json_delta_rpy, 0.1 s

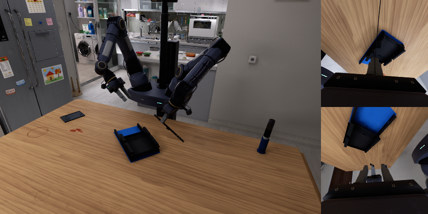R 442 -43 265, 0 71 -71, -100 0 0, 38. L 465 197 181, 2 -44 -90, 98 -18 11, 0. Base. Camera 1300 501 723, -83 -32 -46, -37 93 3

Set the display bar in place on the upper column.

{"left": {"position": {"x": -7.0, "y": -12.3, "z": 6.3}, "rotation": {"roll": -1.6, "pitch": -4.0, "yaw": -7.2}}}
